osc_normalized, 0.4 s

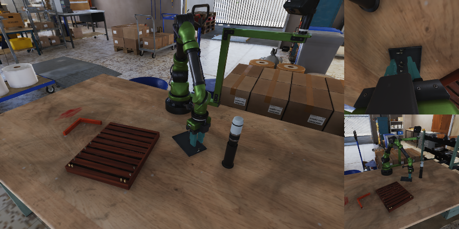R 275 239 40, -1 -1 -100, 91 -41 0, 32. Camera 871 459 586, -72 -42 -54, -51 86 1

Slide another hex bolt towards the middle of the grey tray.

[0.038, 0.032, 0.018, -0.050, 0.013, 0.051, 0.32]
